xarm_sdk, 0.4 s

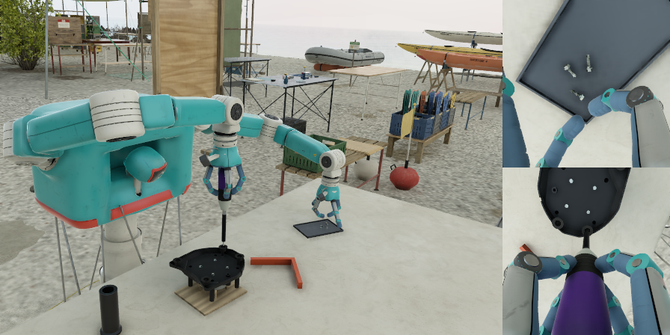R 375 57 258, 2 0 -100, -80 60 -1, 28, tips 0 -22 120, 20 0 119, 0 19 119, -21 0 120. L 421 561 28, 0 -1 -100, -55 -84 1, 11, tips 0 12 111, 96 0 109, 0 -12 111, -96 0 108. Base. Camera 1049 -732 675, -57 76 -32, 79 61 5
right.set_servo_cartesian([374.7, 56.5, 258.4, -179.4, 0.8, -127.0])
right.set_gripper_position(186)
right.move_thumb(0.0, -21.9, 120.1)
right.move_index(20.3, 0.0, 119.3)
right.move_middle(0.0, 19.1, 119.4)
right.move_ring(-20.7, 0.0, 119.6)
left.set_servo_cartesian([421.4, 561.1, 28.4, 179.4, -0.2, -33.1])
left.set_gripper_position(75)
left.move_thumb(0.0, 12.4, 111.4)
left.move_index(96.1, 0.0, 108.7)
left.move_middle(0.0, -12.2, 111.1)
left.move_ring(-95.9, 0.0, 108.5)
base.move(0.0, 0.0, 0.0)

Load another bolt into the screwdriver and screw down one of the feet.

right.set_servo_cartesian([374.2, 57.2, 252.5, -179.4, 0.8, -127.0])
right.set_gripper_position(86)
right.move_thumb(0.0, 2.2, 105.9)
right.move_index(-13.7, -1.0, 93.3)
right.move_middle(-3.0, -12.9, 96.4)
right.move_ring(14.4, -1.0, 92.6)
left.set_servo_cartesian([421.4, 561.0, 28.6, 179.4, -0.2, -33.1])
left.set_gripper_position(73)
left.move_thumb(0.0, 12.5, 111.4)
left.move_index(96.1, 0.0, 108.8)
left.move_middle(0.0, -11.9, 111.1)
left.move_ring(-96.5, 0.0, 107.9)
base.move(0.0, 0.1, 0.0)
